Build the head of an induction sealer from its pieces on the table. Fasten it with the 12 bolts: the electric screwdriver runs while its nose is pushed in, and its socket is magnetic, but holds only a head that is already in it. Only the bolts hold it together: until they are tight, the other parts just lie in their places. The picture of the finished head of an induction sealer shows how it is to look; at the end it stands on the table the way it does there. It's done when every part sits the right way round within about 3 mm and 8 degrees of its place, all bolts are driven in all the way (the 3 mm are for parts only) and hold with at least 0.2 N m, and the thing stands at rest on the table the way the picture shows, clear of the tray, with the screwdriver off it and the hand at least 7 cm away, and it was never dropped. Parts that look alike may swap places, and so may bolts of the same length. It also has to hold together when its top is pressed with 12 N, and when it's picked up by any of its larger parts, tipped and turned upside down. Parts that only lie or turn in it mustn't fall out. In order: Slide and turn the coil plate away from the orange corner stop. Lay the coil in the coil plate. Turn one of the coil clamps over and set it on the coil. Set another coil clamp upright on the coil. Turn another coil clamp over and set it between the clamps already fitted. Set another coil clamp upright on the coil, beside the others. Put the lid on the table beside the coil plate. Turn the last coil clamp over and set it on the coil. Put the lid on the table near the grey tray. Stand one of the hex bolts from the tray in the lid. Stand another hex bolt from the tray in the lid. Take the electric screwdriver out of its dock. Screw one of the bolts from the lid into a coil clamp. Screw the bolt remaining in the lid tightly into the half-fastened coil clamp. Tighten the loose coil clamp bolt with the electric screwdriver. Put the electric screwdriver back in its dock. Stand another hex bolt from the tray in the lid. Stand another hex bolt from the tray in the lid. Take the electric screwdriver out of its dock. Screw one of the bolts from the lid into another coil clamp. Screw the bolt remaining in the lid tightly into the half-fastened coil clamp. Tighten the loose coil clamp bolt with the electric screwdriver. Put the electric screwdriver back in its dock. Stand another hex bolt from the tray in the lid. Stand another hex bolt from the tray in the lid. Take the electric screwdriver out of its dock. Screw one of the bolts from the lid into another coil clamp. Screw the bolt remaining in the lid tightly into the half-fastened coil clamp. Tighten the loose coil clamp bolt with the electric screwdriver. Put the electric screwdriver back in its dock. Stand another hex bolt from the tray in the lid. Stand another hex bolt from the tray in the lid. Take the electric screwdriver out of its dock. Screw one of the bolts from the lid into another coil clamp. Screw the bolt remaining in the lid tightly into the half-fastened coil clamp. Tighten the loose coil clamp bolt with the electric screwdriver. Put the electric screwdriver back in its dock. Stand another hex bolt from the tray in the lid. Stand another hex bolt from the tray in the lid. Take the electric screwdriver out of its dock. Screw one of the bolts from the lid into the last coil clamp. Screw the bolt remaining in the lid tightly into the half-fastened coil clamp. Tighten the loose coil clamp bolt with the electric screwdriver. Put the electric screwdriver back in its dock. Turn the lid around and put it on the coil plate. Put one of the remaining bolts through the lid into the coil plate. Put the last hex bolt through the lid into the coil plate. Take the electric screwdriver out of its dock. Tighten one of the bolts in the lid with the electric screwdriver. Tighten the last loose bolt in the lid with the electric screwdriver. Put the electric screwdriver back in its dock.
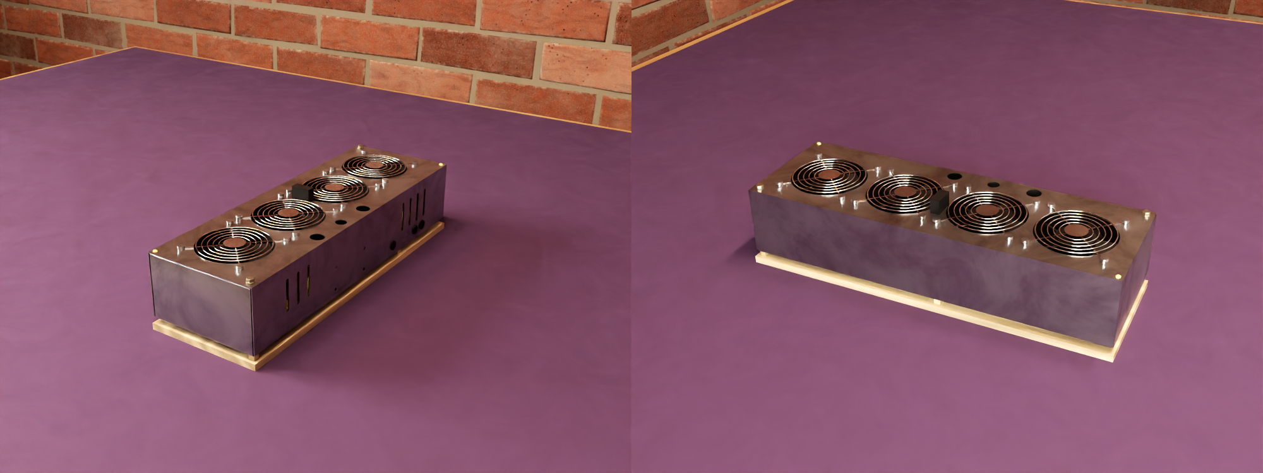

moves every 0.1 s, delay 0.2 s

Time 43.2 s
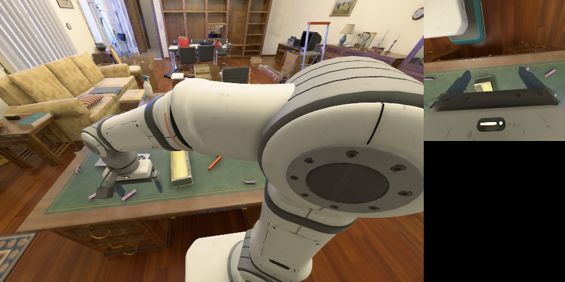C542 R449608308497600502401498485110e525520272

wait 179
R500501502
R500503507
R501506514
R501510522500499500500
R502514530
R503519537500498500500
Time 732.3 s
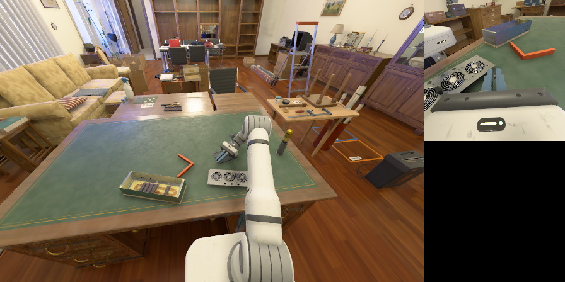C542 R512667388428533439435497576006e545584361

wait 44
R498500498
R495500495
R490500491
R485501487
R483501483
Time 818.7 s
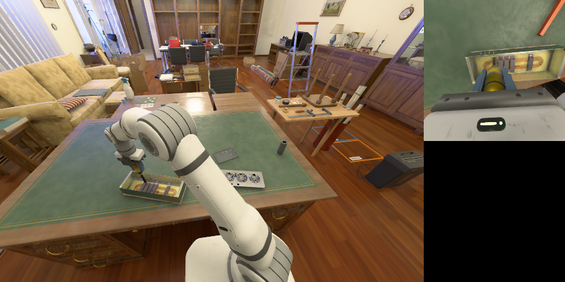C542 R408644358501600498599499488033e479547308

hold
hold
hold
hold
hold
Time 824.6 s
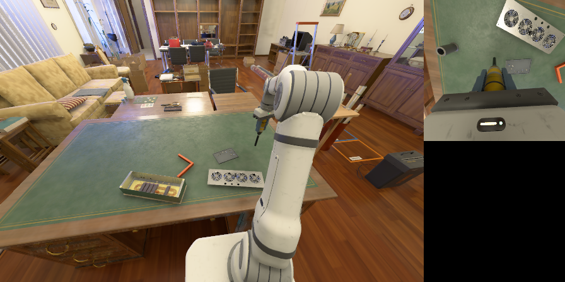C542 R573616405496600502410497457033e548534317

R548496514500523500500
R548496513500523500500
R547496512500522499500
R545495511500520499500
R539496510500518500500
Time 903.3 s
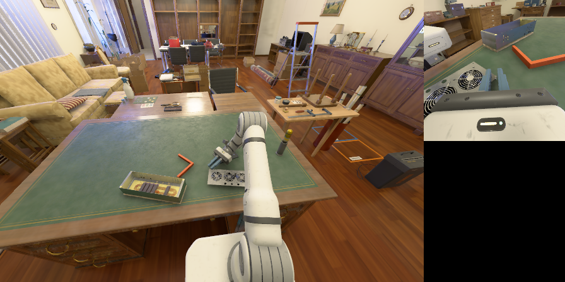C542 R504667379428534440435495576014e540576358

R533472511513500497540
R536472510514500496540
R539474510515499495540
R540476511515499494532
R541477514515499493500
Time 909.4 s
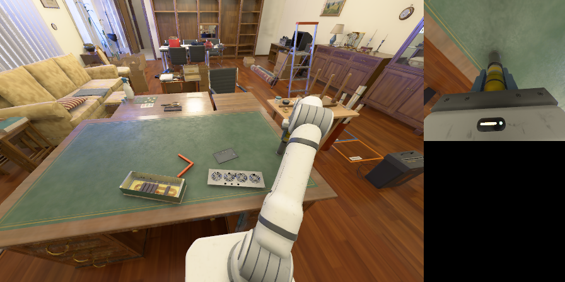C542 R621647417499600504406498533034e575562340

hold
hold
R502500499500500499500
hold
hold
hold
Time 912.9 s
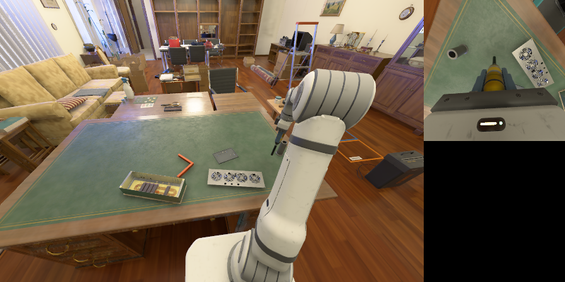C542 R588624391496600501452499412033e553530309

R477515477499469500500
R479516479499471500500
R481515481500475500500
R485512485500481501500
R489508490500487501500
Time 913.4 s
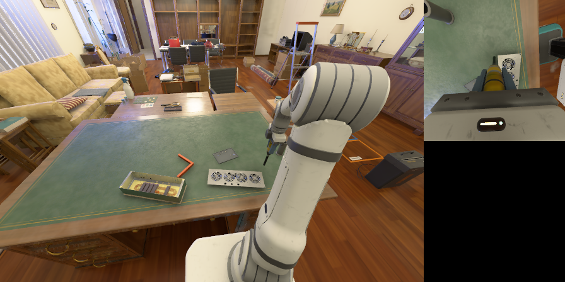C542 R576632381497600499501499400033e549527303

R494505495500493500500
hold
hold
R500499500500500500500
R500499500
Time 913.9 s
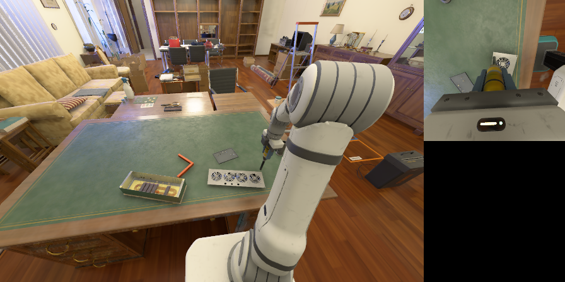C542 R571635377497600499518499402033e547526301

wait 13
R501502500
R502506500
R504510500
R504511499
R503509499
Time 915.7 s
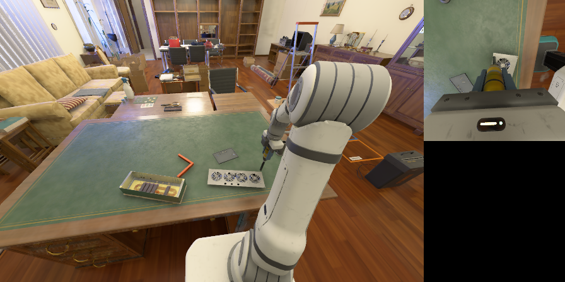C542 R572637377497600499518499402033e547526302

R501505500
R500502500
hold
hold
hold
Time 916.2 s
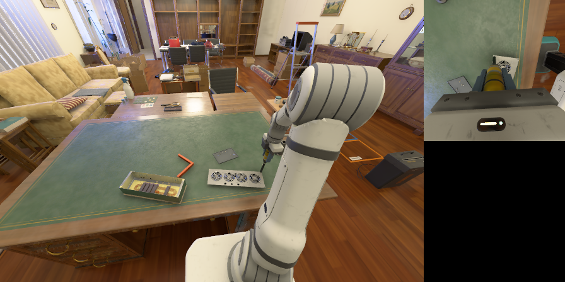C542 R573641377497600499518499402033e549527304

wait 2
R501501500
R501504500
R500506500
R500505500
hold
R500502500
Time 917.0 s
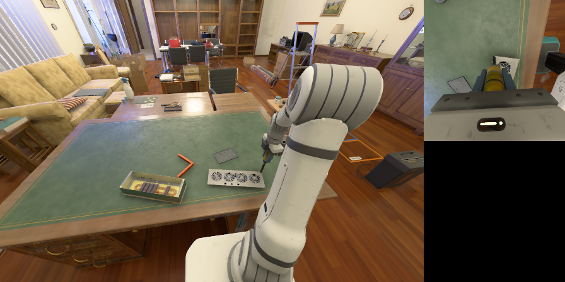C542 R573642377497600499518499402033e549528305

hold
hold
R500503500
hold
hold
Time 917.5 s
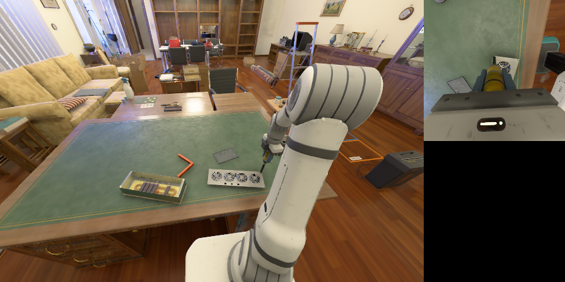C542 R573642377497600498518499402033e549528305

R501502500
hold
R500503500
hold
hold
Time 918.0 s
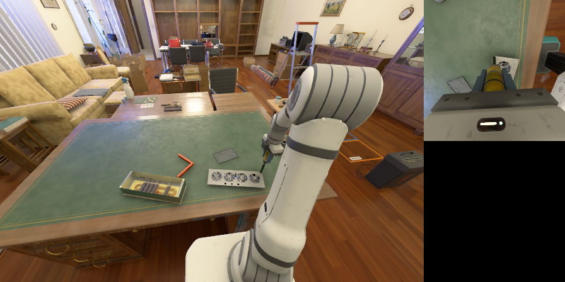C542 R573643377496600499518499402033e549528305

hold
hold
hold
hold
hold
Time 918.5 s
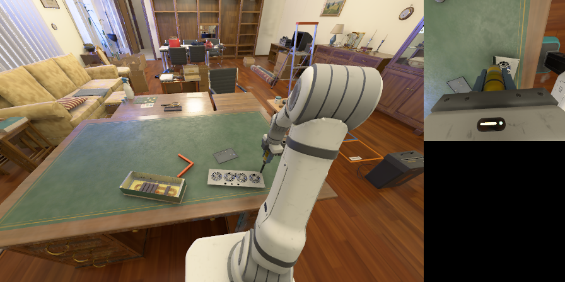C542 R573643377496600499518499402033e549528305

hold
hold
hold
hold
R500501501
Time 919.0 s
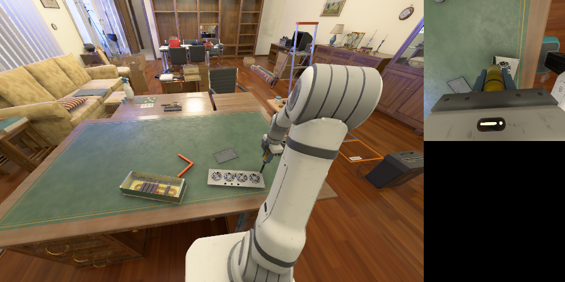C542 R573643377497600499518499402033e549528305

R500499501
R500497500
R500495500
R500491500
R499488500
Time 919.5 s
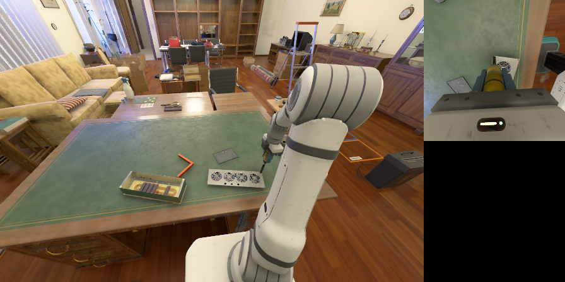C542 R573642377497600498518499402033e549527305

R497487500
R496489500
R496492499
R497495499
R498497499
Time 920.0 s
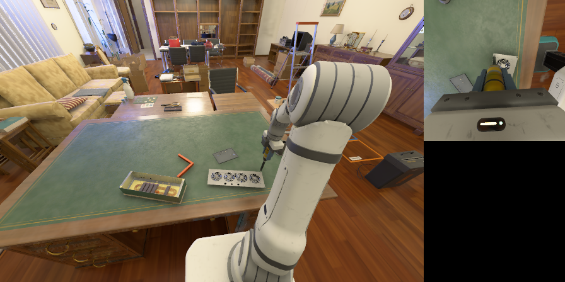C542 R572637377497600499518499402033e547526302

hold
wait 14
R499499500
R495499503500498500500
R489498506500496500500
R479497511500494500500
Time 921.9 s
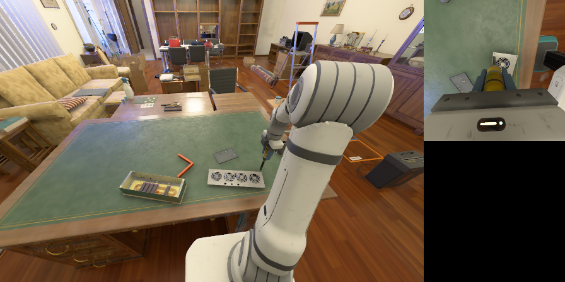C542 R571636377497600499518499402033e547526301

R470496515500492500500
R462496518500490500500
R456496518500488500500
R453496516500487500500
R451496514501487501500
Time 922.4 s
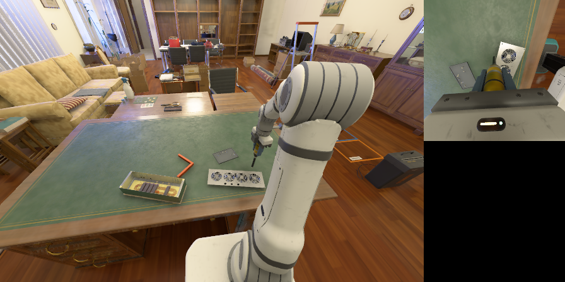C542 R555635384497600498532499405033e541527305

R451496512501488501500
R450495510500488501500
R450495506500487500500
R450494504500487500500
R450494502500488501500
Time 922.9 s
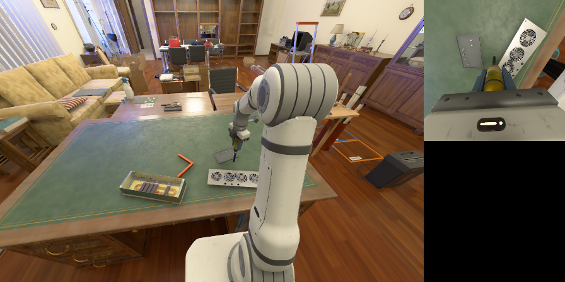C542 R530633390498600498552499414033e534528308

R450495501500488501500
R450497499500488500500
R450497496500488500500
R450497493500488501500
R449497492500489501500
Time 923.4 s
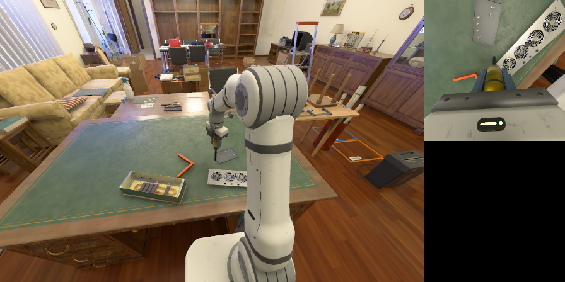C542 R502631390499600497570499429033e525529309

R449497490500489500500
R449497488500488500500
R450496485500488501500
R452496482500489501500
R453496480500489500500
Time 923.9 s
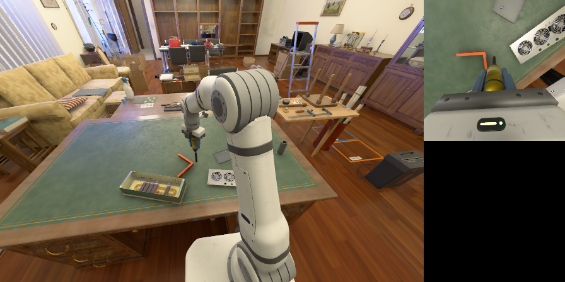C542 R471630384499600497586499448033e512531309

R454495478500489500500
R455495477500489501500
R457496475500489501500
R458497473500489500500
R460497471500489500500
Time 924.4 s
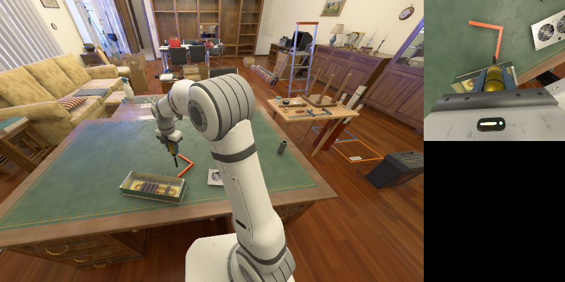C542 R448628373500600497594499465033e504532306

R465496473500491501500
R472496477499492501500
R480497483499494500500
R486498489500497500500
R494498494
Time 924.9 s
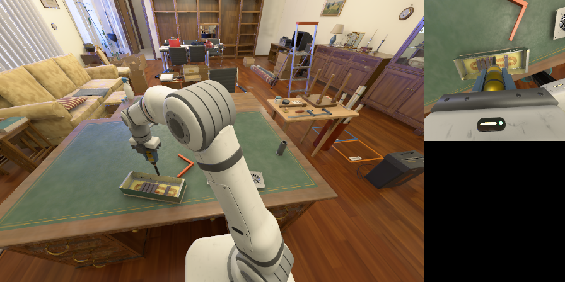C542 R427627357500600496599499484033e495534301

R499498498500499500500
hold
hold
R500499500
hold
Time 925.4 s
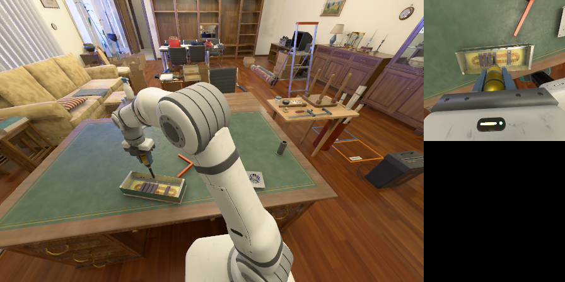C542 R424626355501600496599499487033e494534300

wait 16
R500500500
R500503500
R500508500
R500517500
R501524499
R501524500
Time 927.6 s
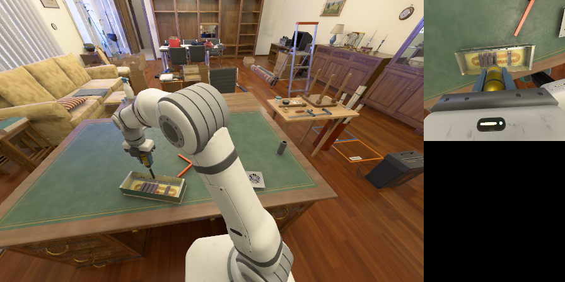C542 R424629355501600496599499487033e493535301

R501520500
R501513500
R500506500
hold
hold
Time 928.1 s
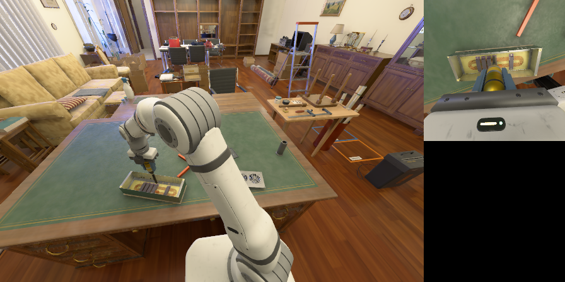C542 R425640355501600496599499487033e491537303

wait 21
R500500499
R500501499
hold
R500501500
hold
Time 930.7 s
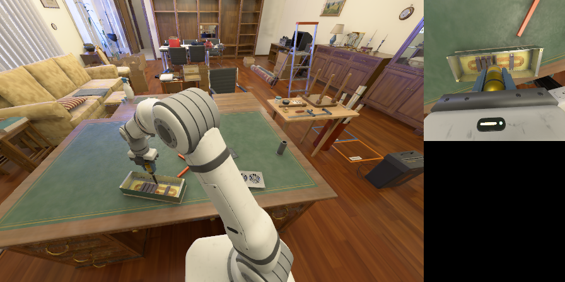C542 R424641355501600496599499487033e490538304

R500501500
hold
R500501500
hold
R500501500
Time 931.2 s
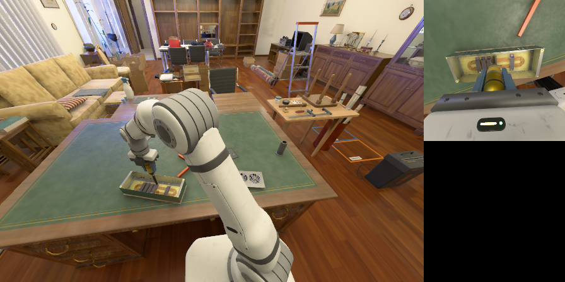C542 R424642355501600496599499487033e490538304

hold
R500501500
R500501500
R500499500
hold
hold
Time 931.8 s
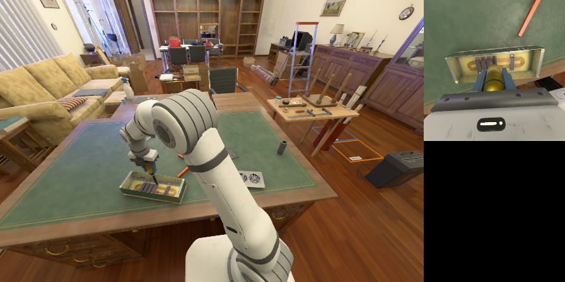C542 R424642355501600496599499487033e490538304

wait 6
R500500500
R500502500
R500505500
R500506500
R500505500
hold
hold
R500504500
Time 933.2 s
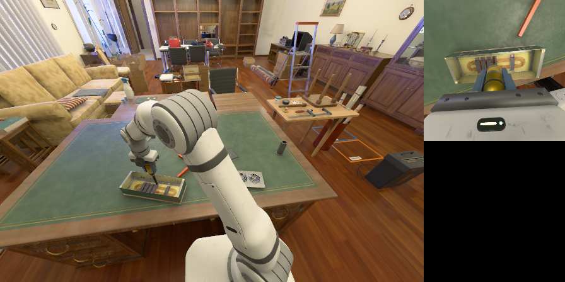C542 R424643355501600496599499487033e489539305

hold
hold
R500504500
hold
hold
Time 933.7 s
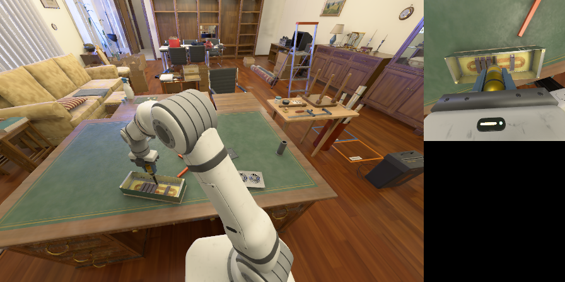C542 R424643355501600496599499487033e489539305

R500504500
hold
hold
hold
hold
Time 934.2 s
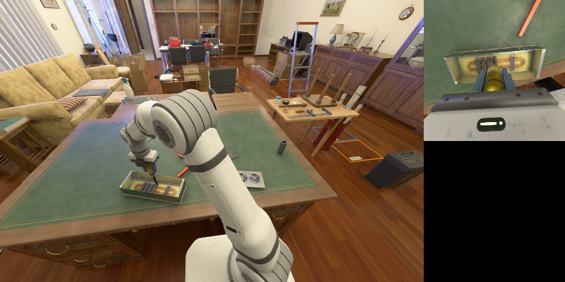C542 R424644355501600496599499487033e489539305

hold
hold
hold
R500501500
R500499500
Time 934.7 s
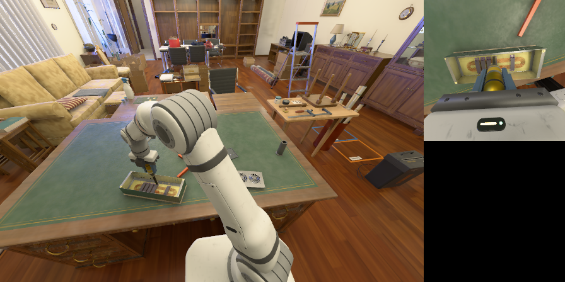C542 R424644355501600496599499487033e489539305

R500498499
R500497499
R500496499
R501494500
hold
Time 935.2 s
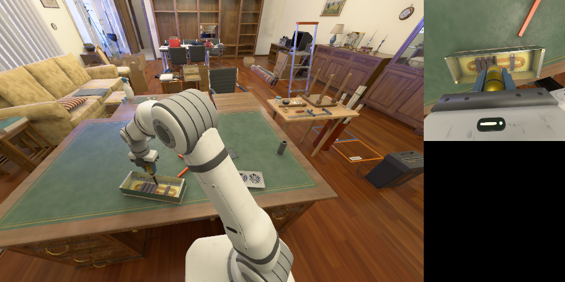C542 R424643355501600497599499487033e490538304

R500498500
hold
hold
hold
hold
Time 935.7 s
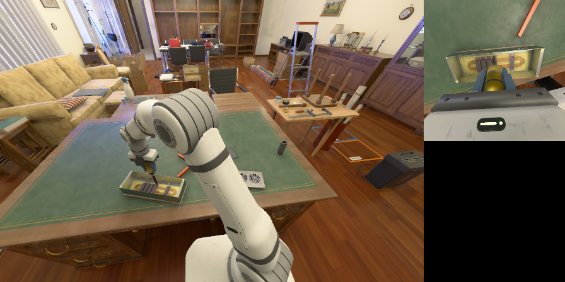C542 R424642355501600496599499487033e490538304

hold
R501497500
R501494500
R500489500
R499484500
R500480500
R501476500
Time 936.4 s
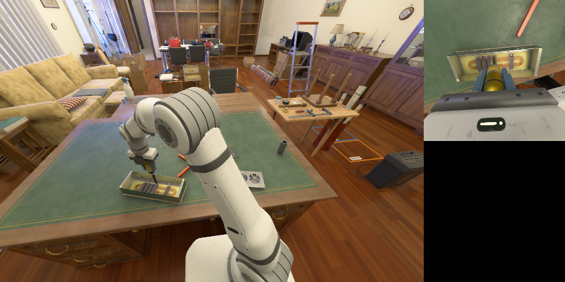C542 R424638355501600496599499487033e491537303

R505475501500501500500
R512477503500503500500
R521481507500505500500
R529486510500507500500
R537491513500509500500
